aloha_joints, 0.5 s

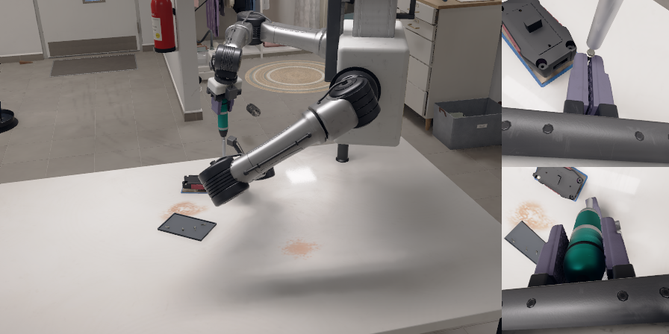R joints 95 22 -92 116 84 -100 -42, 440 -52 286, 19 -18 -96, -70 -71 -1, 32. L joints 63 24 -113 116 -20 -62 -84, 426 -39 69, 72 -55 -42, -61 -79 -1, 2. Torso joints 330. Base. Camera 62 1579 948, 16 -87 -46, -99 -17 -2
[1.092, 0.417, -1.978, 2.023, -0.341, -1.074, -1.470, 0.02, 1.664, 0.389, -1.600, 2.024, 1.466, -1.737, -0.739, 0.34, 0.330, 0.000, 0.000, 0.000]

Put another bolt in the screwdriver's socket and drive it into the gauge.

[1.091, 0.416, -1.977, 2.022, -0.341, -1.074, -1.470, 0.00, 1.649, 0.389, -1.611, 2.023, 1.446, -1.727, -0.738, 0.00, 0.331, 0.000, 0.000, 0.000]
